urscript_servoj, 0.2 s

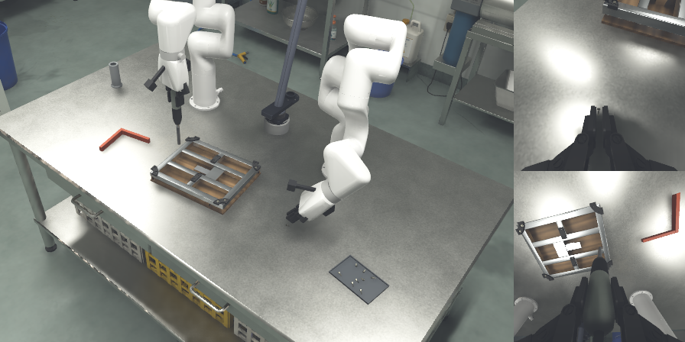R joints 29 -16 2 124 1 72 35, 400 -125 1044, 0 0 -100, -8 -100 0, 31. L joints 9 -3 -33 158 65 42 -142, 384 364 814, 31 -55 -77, -87 -49 0, 8. Camera 1370 961 1989, -60 -46 -66, -63 78 3
servoj([0.5080, -0.2721, 0.0292, 2.1625, 0.0126, 1.2488, 0.6149]) # right
rq_move(167) # right
servoj([0.1493, -0.0467, -0.5842, 2.7538, 1.1358, 0.7416, -2.4818]) # left
rq_move(232) # left

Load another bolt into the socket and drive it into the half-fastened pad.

servoj([0.5081, -0.2737, 0.0293, 2.1614, 0.0122, 1.2502, 0.6153]) # right
rq_move(255) # right
servoj([0.1661, -0.1563, -0.4392, 2.8079, 0.7352, 0.4859, -1.9994]) # left
rq_move(229) # left
